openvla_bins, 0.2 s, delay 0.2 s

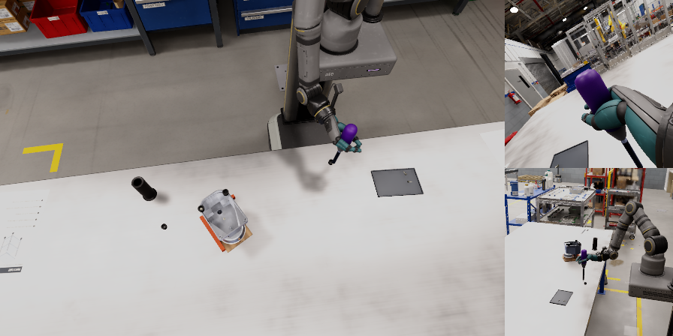R 311 -73 812, 91 41 2, -37 83 -41, 0, tips 13 43 102, 17 66 106, 3 44 104. Base. Camera 870, -4 -46 -89

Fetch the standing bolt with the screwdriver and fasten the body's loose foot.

126 122 117 128 128 127 0 128 128 128 128 128 128 128 128 128 128 128 128
